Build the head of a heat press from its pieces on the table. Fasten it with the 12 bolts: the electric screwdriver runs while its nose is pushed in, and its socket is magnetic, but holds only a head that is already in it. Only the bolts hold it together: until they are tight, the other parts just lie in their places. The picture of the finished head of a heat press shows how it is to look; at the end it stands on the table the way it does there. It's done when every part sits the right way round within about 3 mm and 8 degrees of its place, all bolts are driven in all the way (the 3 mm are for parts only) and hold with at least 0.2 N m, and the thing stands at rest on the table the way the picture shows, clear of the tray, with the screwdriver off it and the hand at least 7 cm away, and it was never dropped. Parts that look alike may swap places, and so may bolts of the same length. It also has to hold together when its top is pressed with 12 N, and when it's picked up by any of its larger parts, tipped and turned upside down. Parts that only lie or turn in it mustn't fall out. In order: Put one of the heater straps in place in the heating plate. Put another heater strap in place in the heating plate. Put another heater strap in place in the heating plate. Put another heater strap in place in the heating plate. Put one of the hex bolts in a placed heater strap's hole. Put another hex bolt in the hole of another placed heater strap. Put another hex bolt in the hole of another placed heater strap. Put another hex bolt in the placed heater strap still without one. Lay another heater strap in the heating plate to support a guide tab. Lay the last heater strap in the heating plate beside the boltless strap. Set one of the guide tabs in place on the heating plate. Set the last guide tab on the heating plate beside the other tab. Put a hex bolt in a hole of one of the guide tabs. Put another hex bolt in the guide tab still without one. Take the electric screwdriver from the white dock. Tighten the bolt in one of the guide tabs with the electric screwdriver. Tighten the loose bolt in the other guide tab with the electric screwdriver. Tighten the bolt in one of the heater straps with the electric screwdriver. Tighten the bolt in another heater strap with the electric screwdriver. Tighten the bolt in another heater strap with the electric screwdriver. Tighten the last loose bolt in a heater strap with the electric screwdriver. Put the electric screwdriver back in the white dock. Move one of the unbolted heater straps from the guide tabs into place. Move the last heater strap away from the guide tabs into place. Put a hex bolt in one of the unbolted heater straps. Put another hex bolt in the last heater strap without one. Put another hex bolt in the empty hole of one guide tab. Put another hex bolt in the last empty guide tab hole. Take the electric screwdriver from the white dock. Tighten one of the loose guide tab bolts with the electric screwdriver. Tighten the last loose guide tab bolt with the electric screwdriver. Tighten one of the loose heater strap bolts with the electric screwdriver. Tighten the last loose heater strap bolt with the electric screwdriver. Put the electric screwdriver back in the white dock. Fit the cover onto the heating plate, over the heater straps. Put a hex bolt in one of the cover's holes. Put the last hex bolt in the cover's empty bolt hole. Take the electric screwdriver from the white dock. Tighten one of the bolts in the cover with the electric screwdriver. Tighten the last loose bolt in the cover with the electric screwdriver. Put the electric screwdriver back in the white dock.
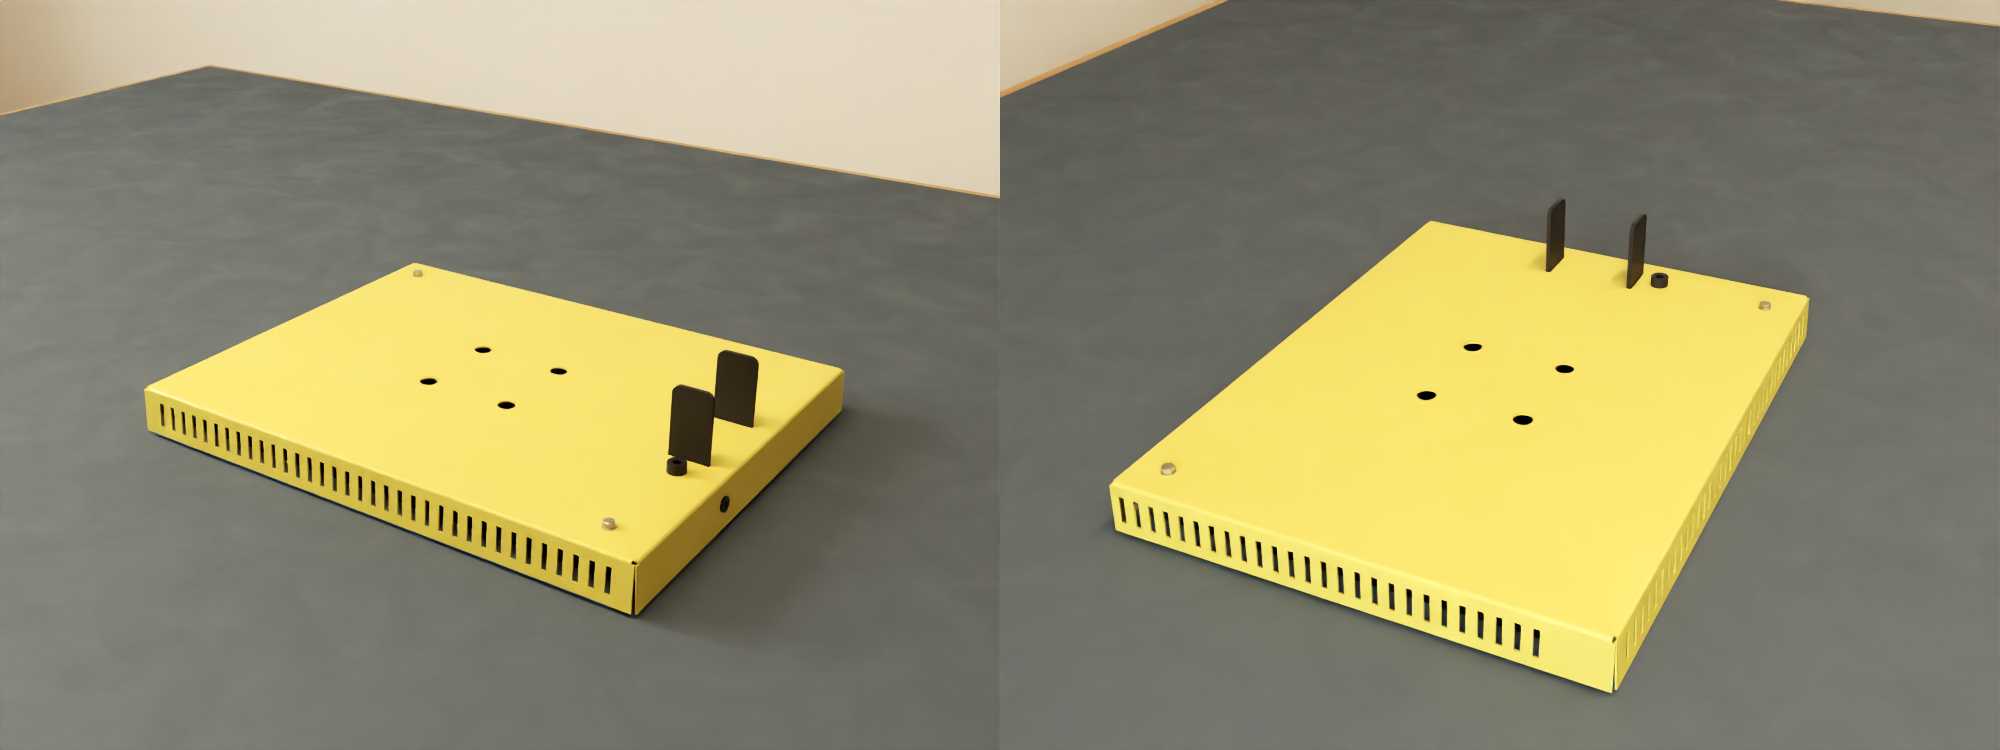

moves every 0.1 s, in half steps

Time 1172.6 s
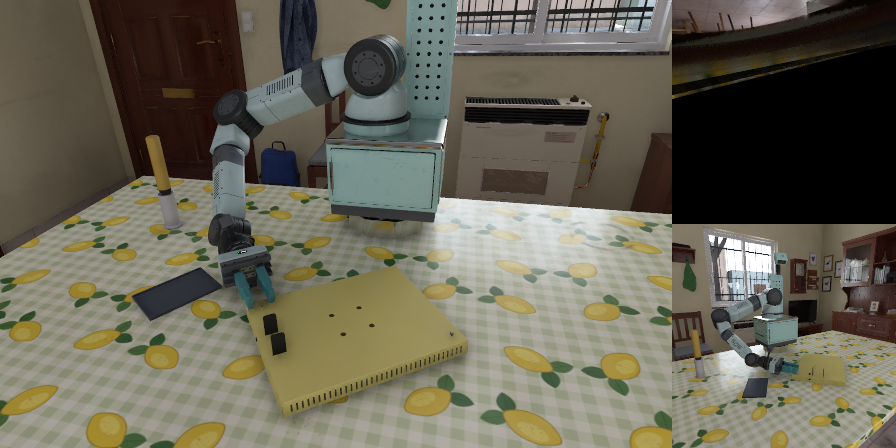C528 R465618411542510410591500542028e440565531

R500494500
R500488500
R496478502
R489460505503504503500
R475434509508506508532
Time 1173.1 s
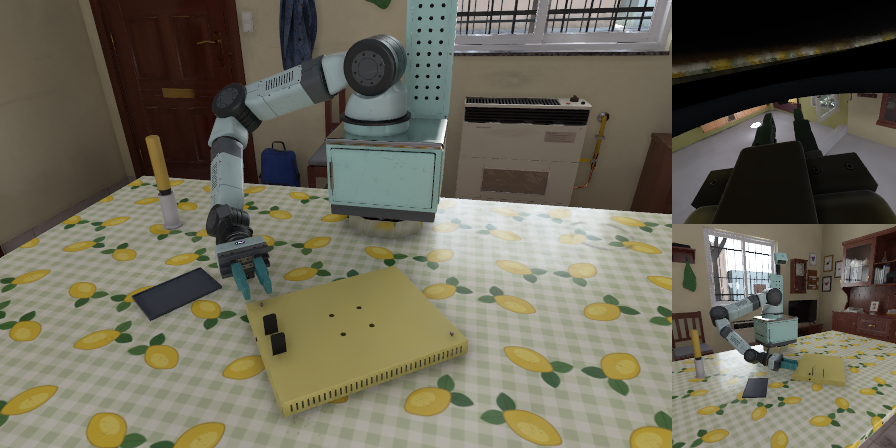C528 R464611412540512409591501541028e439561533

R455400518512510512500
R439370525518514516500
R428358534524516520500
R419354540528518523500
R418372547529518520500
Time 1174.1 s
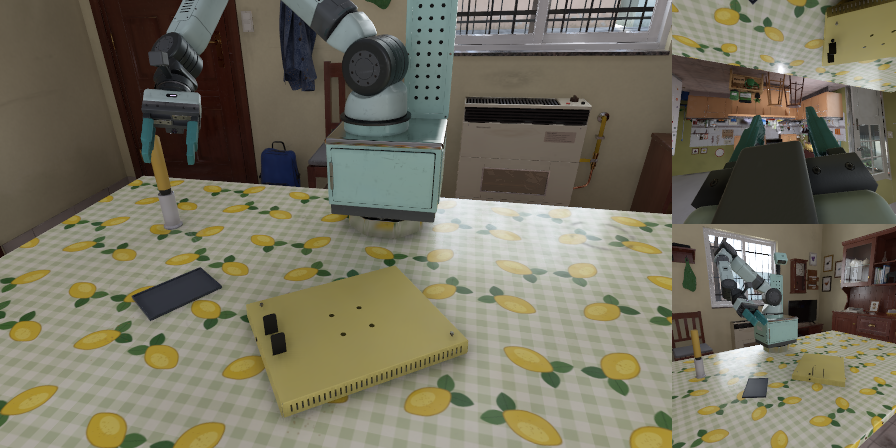C528 R427557435506562421597516519060e459474535

R426450574533514511500
R429452577535514509500
R435456581536514506500
R436458587536514506500
R440466592537512504500
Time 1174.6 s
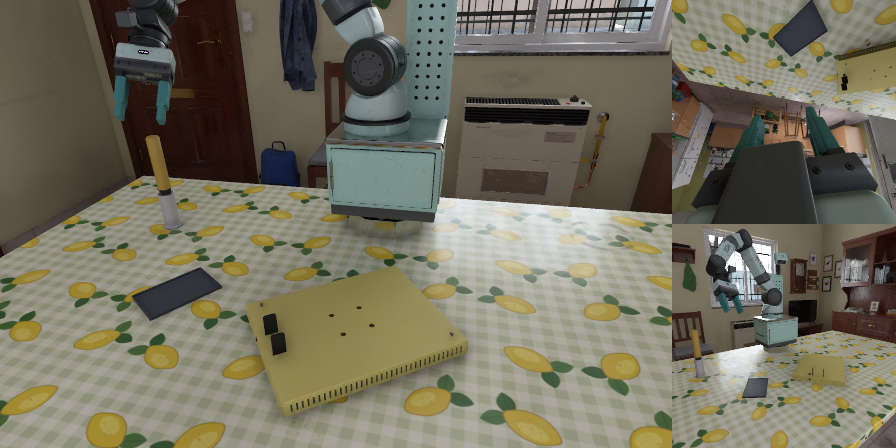C528 R410546456492582443598518512060e477456520

R445474592536510502500
R449482597537512499500
R451492598536512497500e491504491
R455510601534510494500
R457526605534510492500
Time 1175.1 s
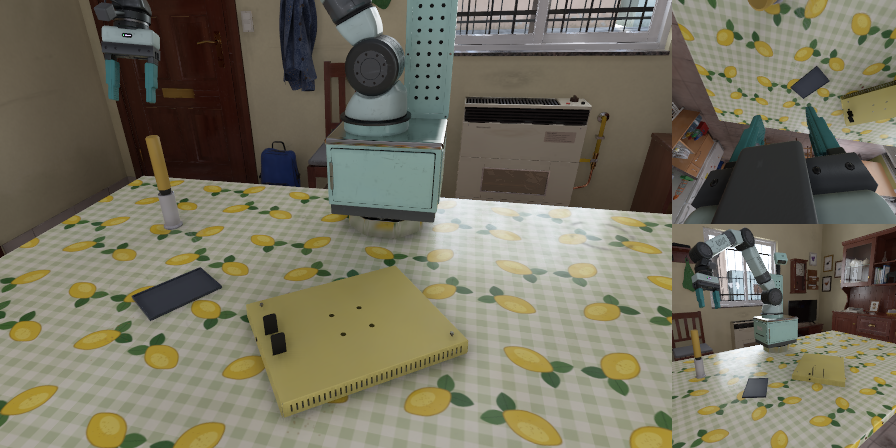C528 R399543478490595469599513508060e477455516

R463544608535510491500
R469556603533510490500
R475570596530508489500
R482570578524506489500
R489562555516504493500
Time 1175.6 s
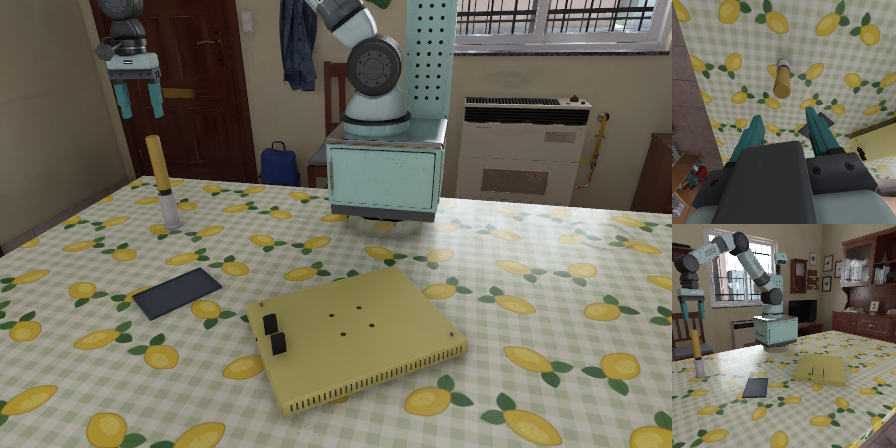C528 R391557503498600495600502502060e466463516

R496548535511504495500e475522507
R500530515
R501520506
R499512498
R499508498
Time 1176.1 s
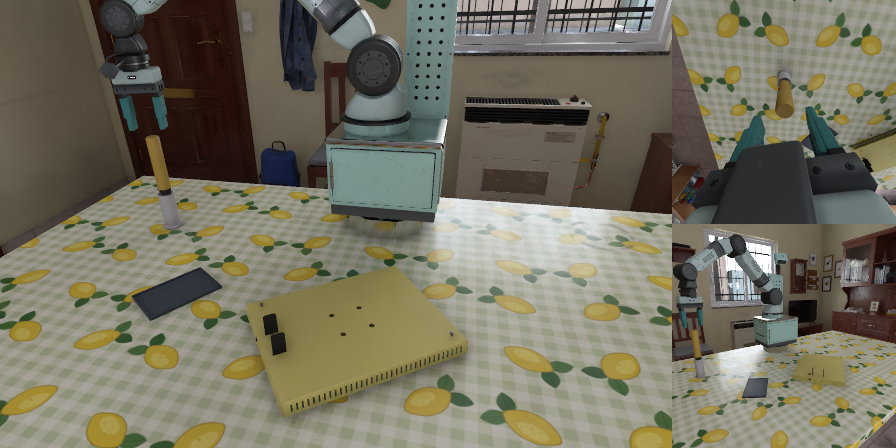C528 R391565508500600500600500501060e462466517

hold
hold
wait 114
R500508500
R502516499
R503528501
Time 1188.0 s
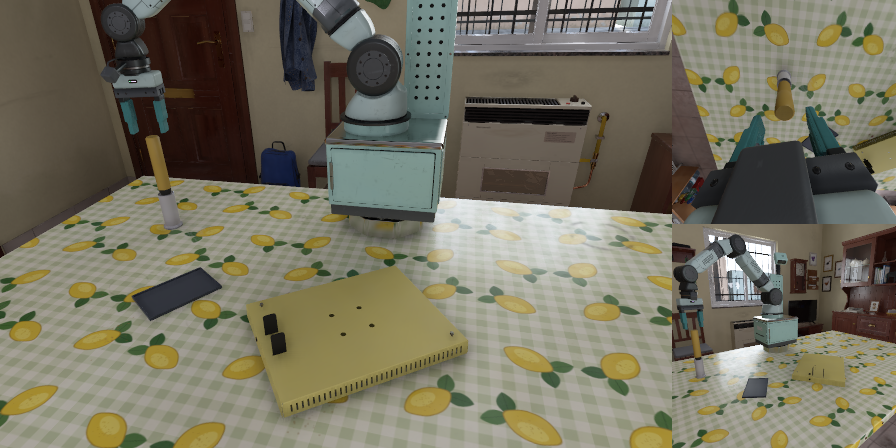C528 R391567507500600500600500501060e461467516

R501536502
R500546500
R500552500
R501550502
R502546504
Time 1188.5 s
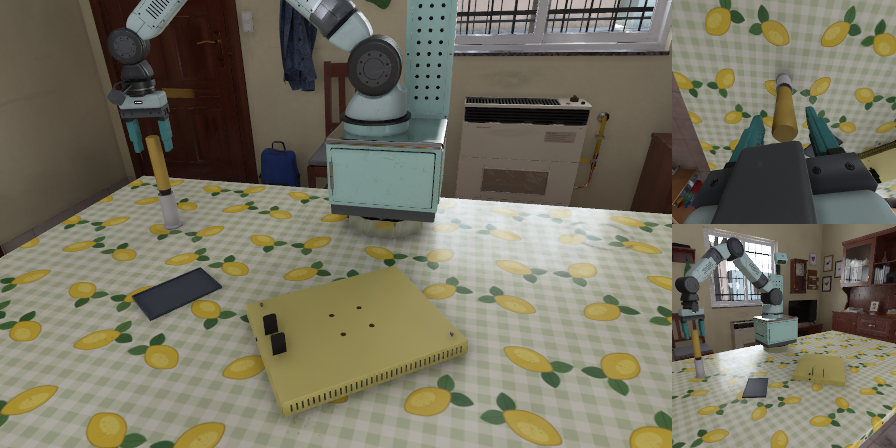C528 R391579508500600500600500501060e457471516

R501536502
R499526503
R498516501
R500510500
hold
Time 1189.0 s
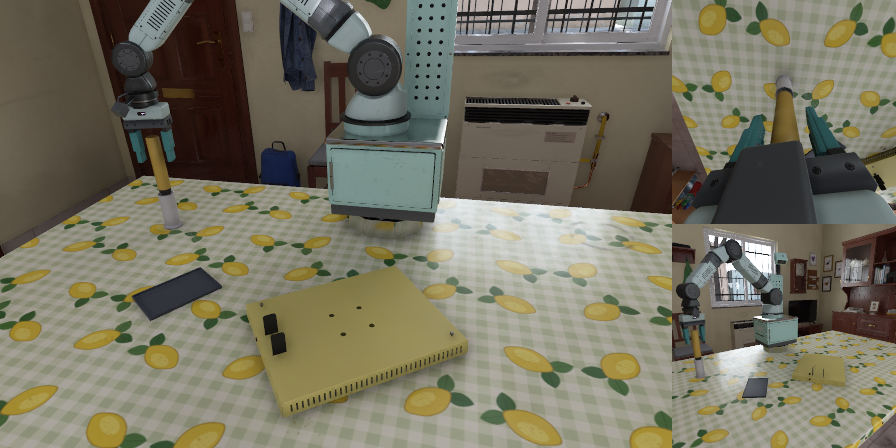C528 R391584508500600500600500501060e454474516

hold
R500500500500500500460
R500500500500500500460
R500500500500500500460
R500500500500500500460
